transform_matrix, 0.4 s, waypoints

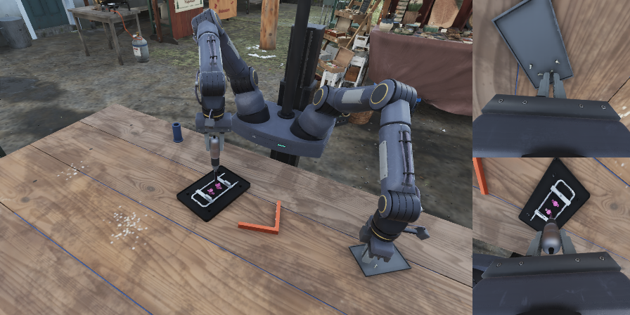R 518 -74 957, -1 0 -100, 52 -86 0, 34. L 558 472 787, 0 0 -100, 98 20 0, 7. Base. Camera 1104 316 1474, -69 -36 -63, -48 88 2
right matrix: 0.857 0.515 -0.007 0.518 0.515 -0.857 -0.004 -0.074 -0.008 0.000 -1.000 0.957; gripper: 0.034
left matrix: -0.201 0.980 -0.003 0.558 0.980 0.201 0.000 0.472 0.001 -0.003 -1.000 0.787; gripper: 0.007
base: 0.000 0.000 0.000

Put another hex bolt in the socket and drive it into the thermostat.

right matrix: 0.856 0.518 -0.008 0.519 0.518 -0.856 -0.004 -0.073 -0.009 0.000 -1.000 0.956; gripper: 0.000
left gripper: 0.009
base: 0.000 0.001 0.000
